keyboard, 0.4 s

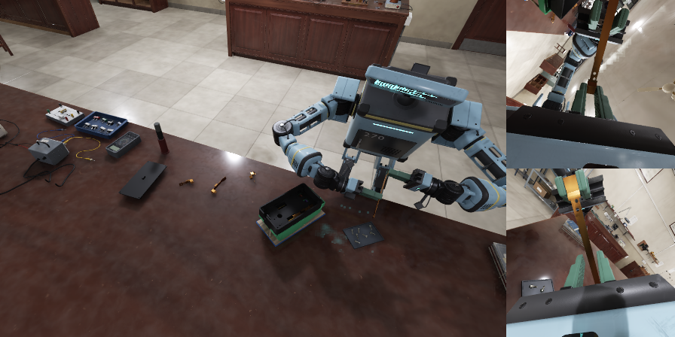R 483 774 607, 92 8 -38, -13 -86 -49, 24. L 544 721 684, -92 -8 39, -13 -86 -49, 16. Base. Camera 1009, 1 72 70, 100 -1 0

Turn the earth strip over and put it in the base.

R> x8 L> x4
